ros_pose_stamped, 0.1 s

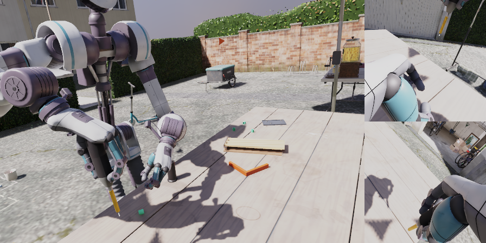R 558 -428 1080, 0 0 -100, 91 42 0, 25, tips 22 35 153, 34 79 153, 9 82 153. L 431 -216 882, -34 -59 -73, -87 50 0, 16, tips 24 -33 133, 26 -83 136, 8 -54 93. Base. Camera 1046 -701 1352, -61 73 -31, 78 61 -11
right_pose: {position: {x: 0.5585, y: -0.4284, z: 1.0803}, orientation: {x: 0.538, y: 0.843, z: 0.002, w: 0.002}}
right_gripper: {position: 0.0249}
right_thumb: {thumb_x: 0.0225, thumb_y: 0.0352, thumb_z: 0.1527}
right_index: {index_x: 0.0335, index_y: 0.0792, index_z: 0.1532}
right_middle: {middle_x: 0.0086, middle_y: 0.0818, middle_z: 0.1529}
left_pose: {position: {x: 0.4312, y: -0.2162, z: 0.8818}, orientation: {x: 0.466, y: -0.806, z: 0.181, w: 0.318}}
left_gripper: {position: 0.0155}
left_thumb: {thumb_x: 0.0238, thumb_y: -0.0328, thumb_z: 0.1329}
left_index: {index_x: 0.0257, index_y: -0.0834, index_z: 0.1355}
left_middle: {middle_x: 0.0081, middle_y: -0.0541, middle_z: 0.0930}
base: {forward: 0.0000, left: 0.0000, turn_left: 0.000}

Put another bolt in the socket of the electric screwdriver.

right_pose: {position: {x: 0.5584, y: -0.4292, z: 1.0812}, orientation: {x: 0.538, y: 0.843, z: 0.002, w: 0.002}}
right_gripper: {position: 0.0100}
right_thumb: {thumb_x: 0.0237, thumb_y: 0.0622, thumb_z: 0.1437}
right_index: {index_x: 0.0319, index_y: 0.0694, index_z: 0.1504}
right_middle: {middle_x: 0.0084, middle_y: 0.0696, middle_z: 0.1485}
left_pose: {position: {x: 0.4311, y: -0.2168, z: 0.8817}, orientation: {x: 0.466, y: -0.806, z: 0.181, w: 0.318}}
left_thumb: {thumb_x: 0.0238, thumb_y: -0.0334, thumb_z: 0.1329}
left_middle: {middle_x: 0.0085, middle_y: -0.0535, middle_z: 0.0922}
base: {forward: 0.0000, left: -0.0002, turn_left: 0.000}
